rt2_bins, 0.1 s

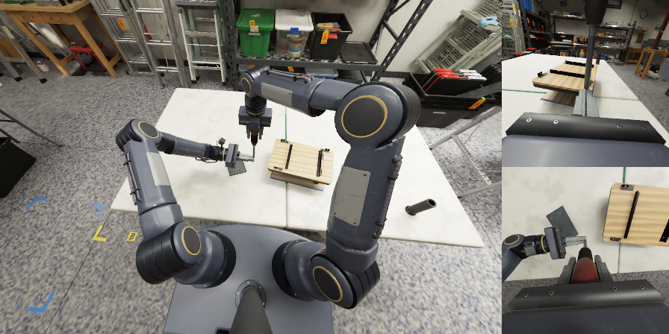R 492 36 302, 0 1 -100, -1 -100 -1, 35. L 496 46 135, 0 -99 -11, -100 0 0, 1. Base. Camera 42 8 798, 52 5 -85, 10 -100 0

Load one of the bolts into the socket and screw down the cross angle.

0 128 128 128 128 128 128 254 128 128 128 128 128 128 254 128 128 128
